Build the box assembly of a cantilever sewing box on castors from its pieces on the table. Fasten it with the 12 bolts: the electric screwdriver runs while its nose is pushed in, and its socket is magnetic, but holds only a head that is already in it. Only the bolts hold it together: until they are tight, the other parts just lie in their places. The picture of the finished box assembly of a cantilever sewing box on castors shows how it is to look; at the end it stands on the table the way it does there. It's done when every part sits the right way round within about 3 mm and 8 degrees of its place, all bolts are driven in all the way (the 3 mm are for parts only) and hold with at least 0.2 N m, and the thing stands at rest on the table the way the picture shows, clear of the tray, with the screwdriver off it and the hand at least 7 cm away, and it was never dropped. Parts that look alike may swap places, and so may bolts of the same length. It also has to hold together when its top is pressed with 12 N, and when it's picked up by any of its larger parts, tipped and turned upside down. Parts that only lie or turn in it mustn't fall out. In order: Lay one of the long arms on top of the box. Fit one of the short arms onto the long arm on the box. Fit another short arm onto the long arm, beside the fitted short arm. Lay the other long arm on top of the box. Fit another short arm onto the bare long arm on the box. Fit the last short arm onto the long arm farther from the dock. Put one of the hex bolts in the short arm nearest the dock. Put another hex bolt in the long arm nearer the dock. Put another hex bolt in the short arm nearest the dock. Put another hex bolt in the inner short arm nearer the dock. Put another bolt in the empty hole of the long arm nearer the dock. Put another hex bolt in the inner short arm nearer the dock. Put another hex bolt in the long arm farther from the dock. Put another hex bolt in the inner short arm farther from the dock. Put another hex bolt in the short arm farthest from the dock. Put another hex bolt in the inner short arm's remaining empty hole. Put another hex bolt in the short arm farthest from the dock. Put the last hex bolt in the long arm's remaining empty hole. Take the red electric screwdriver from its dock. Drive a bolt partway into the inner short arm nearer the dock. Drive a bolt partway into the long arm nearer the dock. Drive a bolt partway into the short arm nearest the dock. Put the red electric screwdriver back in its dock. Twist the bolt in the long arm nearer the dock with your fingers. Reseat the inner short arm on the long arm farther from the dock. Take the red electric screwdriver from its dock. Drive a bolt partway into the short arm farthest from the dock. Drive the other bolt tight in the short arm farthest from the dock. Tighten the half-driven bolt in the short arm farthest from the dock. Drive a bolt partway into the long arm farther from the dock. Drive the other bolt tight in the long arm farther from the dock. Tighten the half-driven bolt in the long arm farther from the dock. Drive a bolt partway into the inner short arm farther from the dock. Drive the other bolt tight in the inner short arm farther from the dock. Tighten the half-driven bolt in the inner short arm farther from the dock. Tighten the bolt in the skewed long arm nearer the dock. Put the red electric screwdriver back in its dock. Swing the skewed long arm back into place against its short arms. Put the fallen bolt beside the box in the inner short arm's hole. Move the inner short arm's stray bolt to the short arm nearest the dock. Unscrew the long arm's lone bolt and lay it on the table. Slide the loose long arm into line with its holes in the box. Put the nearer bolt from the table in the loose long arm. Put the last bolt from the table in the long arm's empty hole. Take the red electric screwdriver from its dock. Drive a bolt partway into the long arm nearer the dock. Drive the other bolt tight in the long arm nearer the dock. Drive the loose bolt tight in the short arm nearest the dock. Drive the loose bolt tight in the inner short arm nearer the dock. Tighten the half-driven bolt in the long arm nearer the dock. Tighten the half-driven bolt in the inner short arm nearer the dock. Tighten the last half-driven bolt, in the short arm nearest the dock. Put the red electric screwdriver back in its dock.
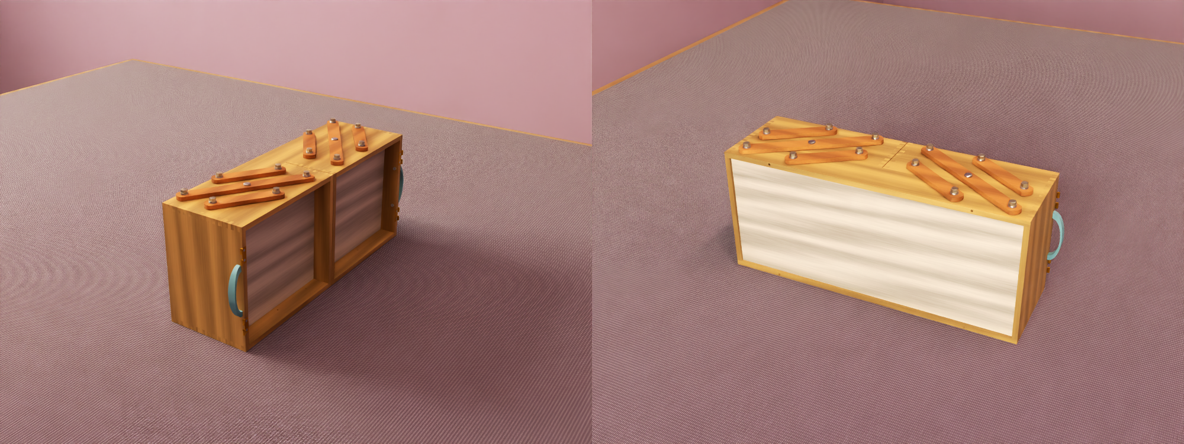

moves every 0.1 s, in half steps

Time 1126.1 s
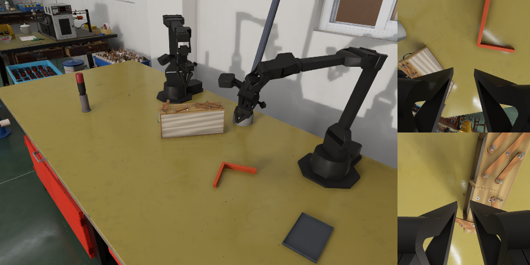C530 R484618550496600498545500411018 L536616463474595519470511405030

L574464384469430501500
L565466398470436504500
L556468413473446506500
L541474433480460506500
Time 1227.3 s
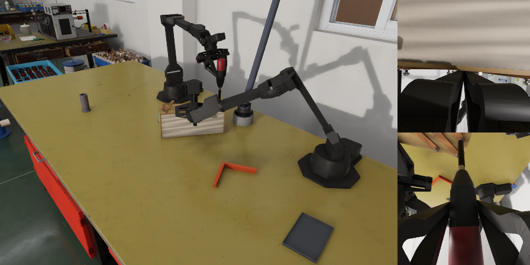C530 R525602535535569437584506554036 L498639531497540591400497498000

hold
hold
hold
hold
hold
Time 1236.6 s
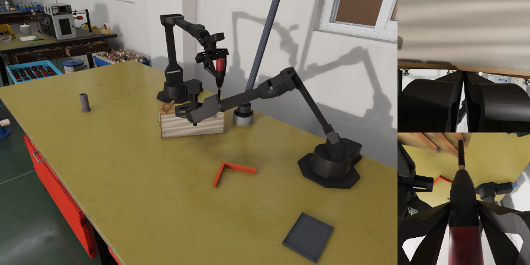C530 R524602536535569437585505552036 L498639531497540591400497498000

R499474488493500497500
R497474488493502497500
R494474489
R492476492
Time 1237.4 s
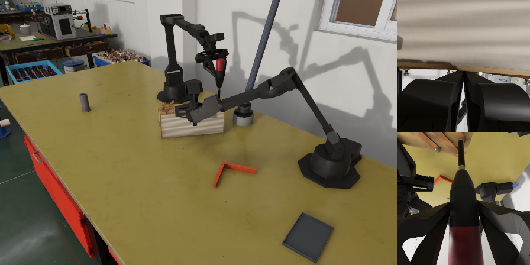C530 R524602535535569436585505552036 L498639531497540591400497498000

R503480499
hold
hold
R502482496
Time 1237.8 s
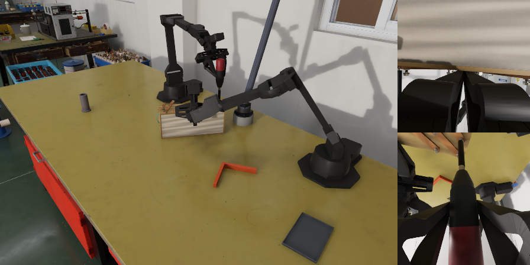C530 R524602535535569437585505552036 L498639531497540591400497498000

hold
hold
hold
hold
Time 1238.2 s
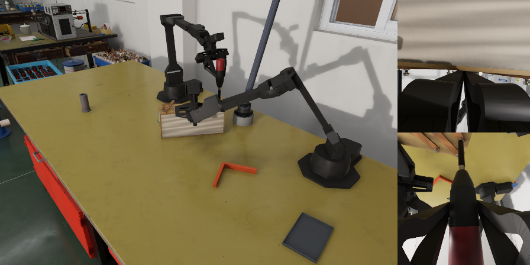C530 R524602535535569437585505552036 L498639531497540591400497498000

hold
R499480497
R493478497495502498500
R489478495
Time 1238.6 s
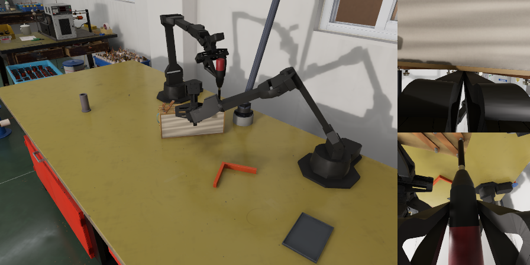C530 R524602535535569437585505552036 L498639531497540591400497498000

R490480493
R491480491
R492482492
R498482495
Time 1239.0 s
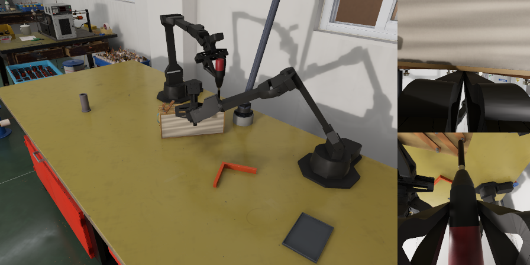C530 R524602535535569436585504552036 L498639531497540591400497498000

R503482499495500498500
R504482502
R505482502495498498500
R507482503
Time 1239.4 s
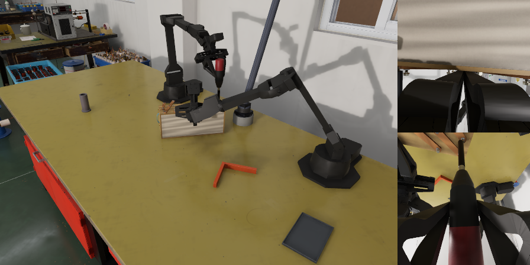C530 R523602535535569436586505552036 L498639531497540591400497498000

hold
R505482502
R501482498495500498500
R499482497
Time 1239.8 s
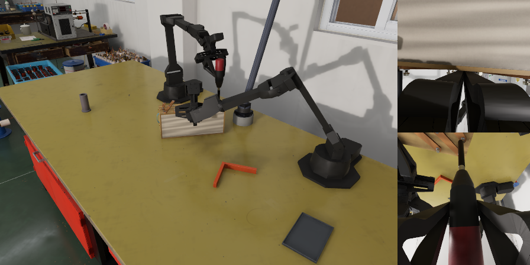C530 R524602535535569436585505552036 L498639531497540591400497498000

hold
hold
hold
hold
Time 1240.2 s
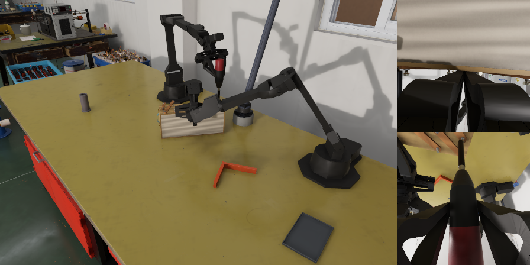C530 R524602535535569436585505552036 L498639531497540591400497498000

hold
hold
hold
hold
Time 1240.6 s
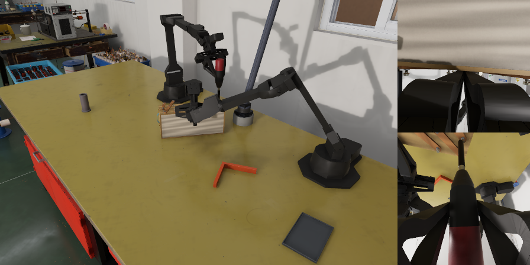C530 R524602535535569436585505552036 L498639531497540591400497498000

hold
hold
hold
hold
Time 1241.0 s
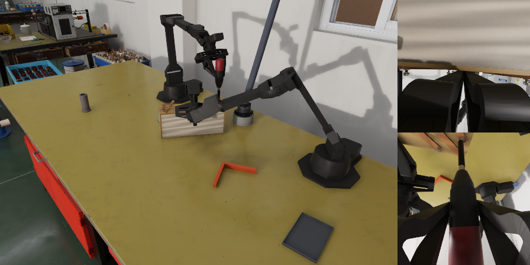C530 R524602535535569436585505552036 L498639531497540591400497498000

hold
R501480498
R502470495
R507460494493498497500
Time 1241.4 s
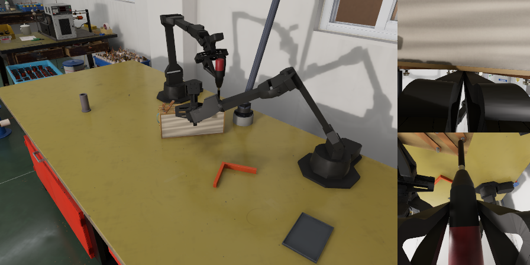C530 R524602535535569436585505552036 L498639531497540592400497498000

R510452493
R515446491493496497500
R517446492493494497500
R518452495
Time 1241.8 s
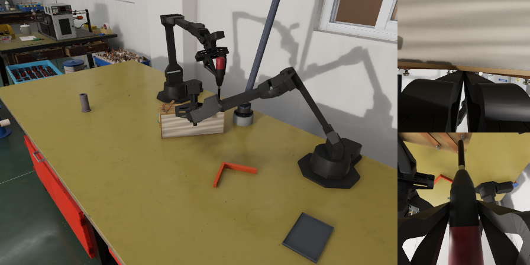C530 R524600534535569437585505553036 L498639531497540592400497498000

hold
hold
hold
hold
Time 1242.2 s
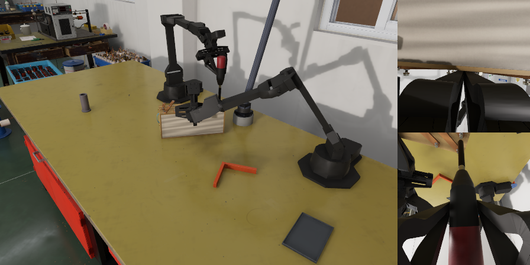C530 R525599534535570438584505553036 L498639531497540592400497498000

hold
hold
hold
hold
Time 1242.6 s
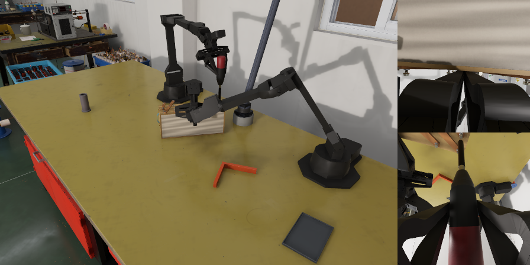C530 R525599534535570438584505553036 L498639531497540592400497498000

hold
hold
hold
hold
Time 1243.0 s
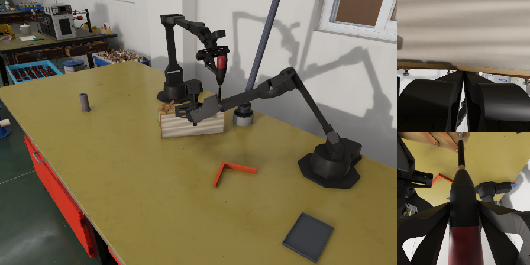C530 R525599534535570438584505553036 L498639531497540592400497498000

hold
hold
hold
hold
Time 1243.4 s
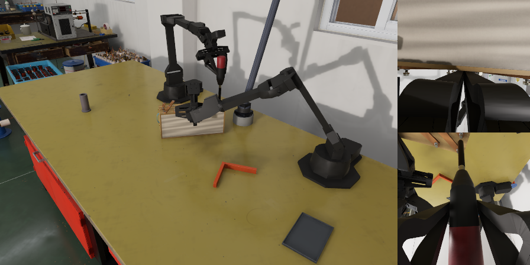C530 R525599534535570438584505553036 L498639531497540592400497498000

hold
hold
hold
hold
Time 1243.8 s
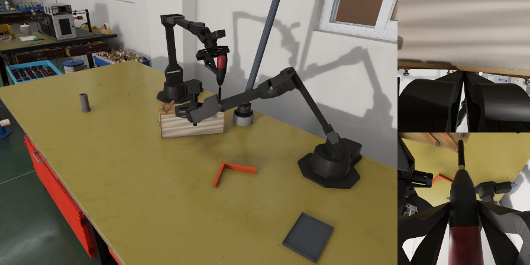C530 R525599534535570438584505553036 L498639531497540592400497498000

hold
R508464497
hold
hold
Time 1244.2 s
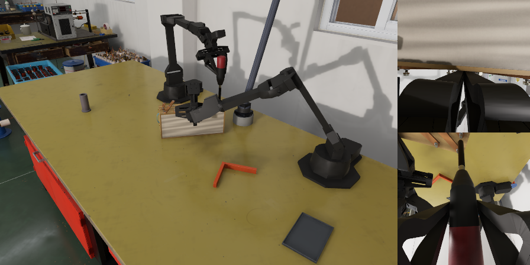C530 R525599534535570438584505553036 L498639531497540592400497498000

hold
hold
hold
hold
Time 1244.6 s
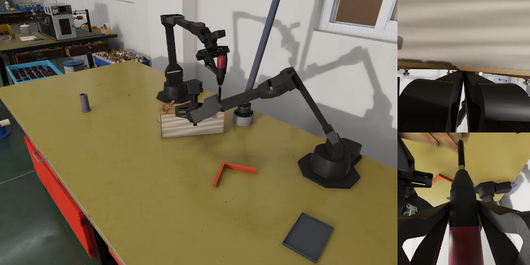C530 R525599534535570438584505553036 L498639531497540592400497498000

hold
hold
hold
hold
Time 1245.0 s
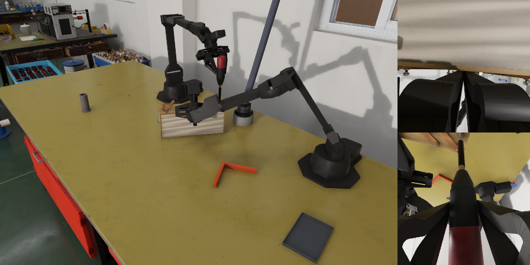C530 R525599534535570438584505553036 L498639531497540592400497498000

hold
R508464497
hold
hold
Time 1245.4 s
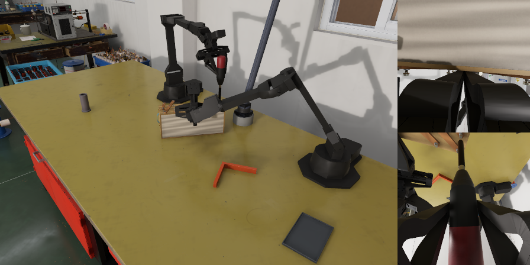C530 R525599534535570438584505553036 L498639531497540592400497498000

hold
hold
hold
hold
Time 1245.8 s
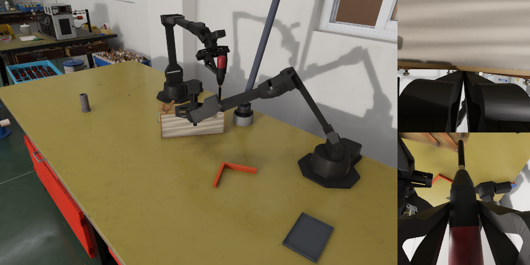C530 R525599534535570438584505553036 L498639531497540592400497498000

hold
hold
hold
hold
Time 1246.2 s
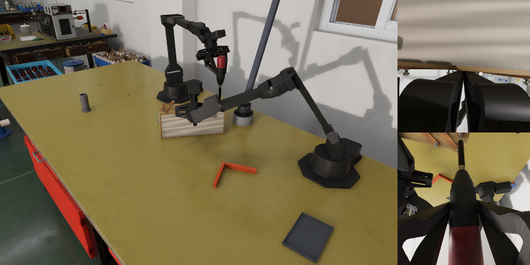C530 R525599534535570438584505553036 L498639531497540592400497498000

hold
hold
hold
hold
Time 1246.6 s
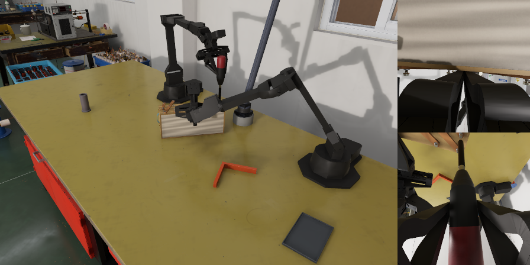C530 R525599534535570438584505553036 L498639531497540592400497498000

hold
hold
hold
hold
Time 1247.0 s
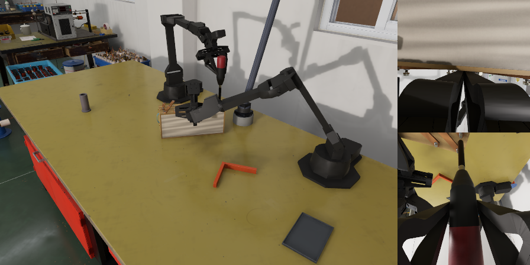C530 R525599534535570438584505553036 L498639531497540592400497498000

hold
hold
R500464500
R492464503491500496500
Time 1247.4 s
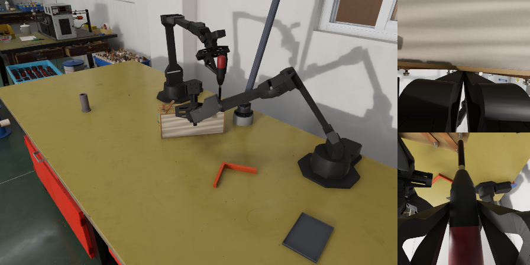C530 R525599534535570438584505553036 L498639531497540592400497498000

R489466504
R489468504
R490468502490502493500
R493468501
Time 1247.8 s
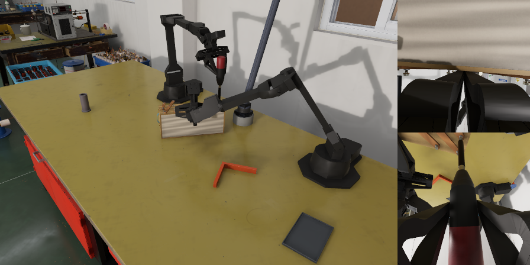C530 R525600535535570438584505554036 L498639531497540592400497498000

R494468499
R494468499
R494470499
R494470499
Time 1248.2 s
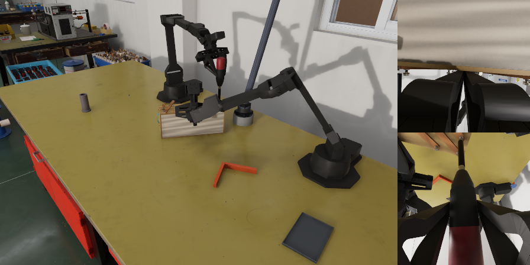C530 R524601535536570438584505554036 L498639531497540592400497498000

hold
R496466500
R496466500
R496466500
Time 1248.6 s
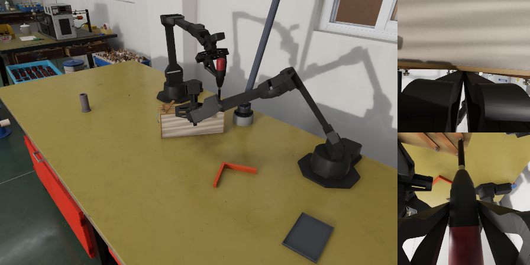C530 R524602535536570438584505554036 L498639531497540592400497498000

R496466500
hold
hold
hold
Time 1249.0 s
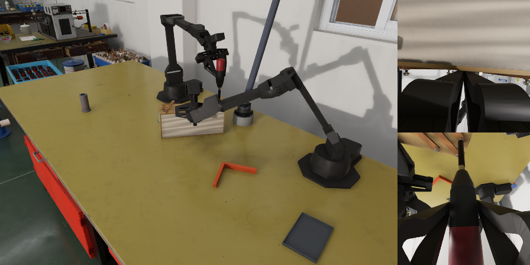C530 R524602535536570438584505554036 L498639531497540592400497498000

hold
hold
hold
hold
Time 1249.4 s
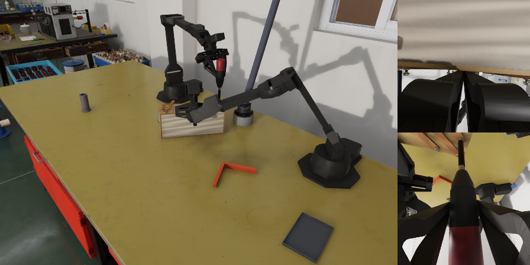C530 R524602535536570438584505554036 L498639531497540592400497498000

R497468501
R502478501495500498500
R505482502
R505478504495498498500
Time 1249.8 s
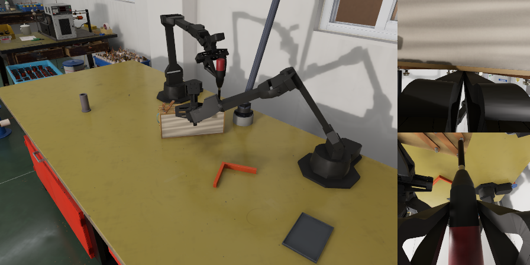C530 R524602535535569437584505553036 L498639531497540592400497498000

R506474505
R504474506
R505476504
R505480502
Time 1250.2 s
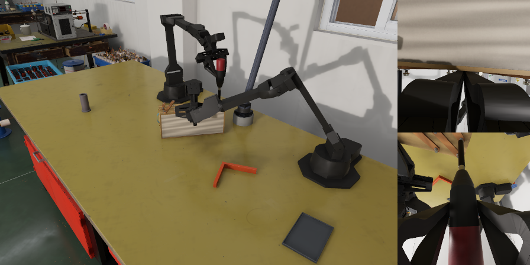C530 R524602535535569437584505553036 L498639531497540592400497498000

R506482501
R509482500
hold
hold
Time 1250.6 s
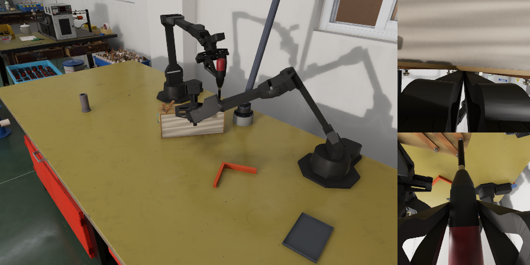C530 R525602535536569437584505553036 L498639531497540592400497498000

R505482498
R500482496
R496482494495500498500
R494482493495502498500
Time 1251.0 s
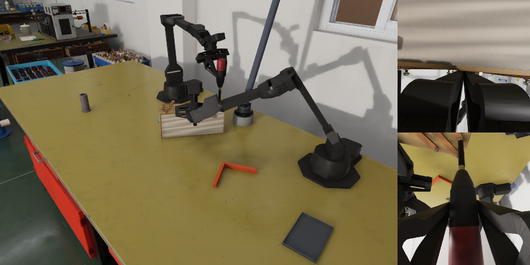C530 R525602536536569438584505554036 L498639531497540592400497498000

hold
hold
R496482494
R499482497495500498500
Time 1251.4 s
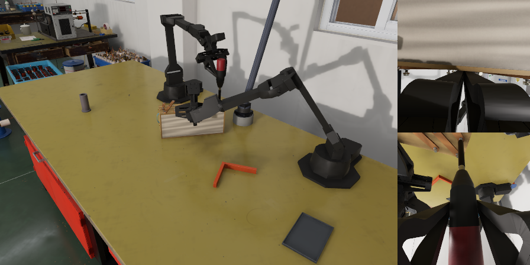C530 R525602535536569437584505554036 L498639531497540592400497498000

R503482499
hold
hold
hold
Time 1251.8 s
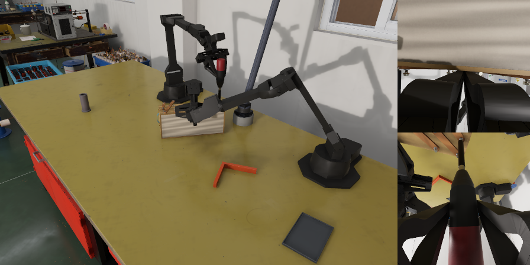C530 R525602535536569437584505554036 L498639531497540592400497498000

hold
hold
hold
hold
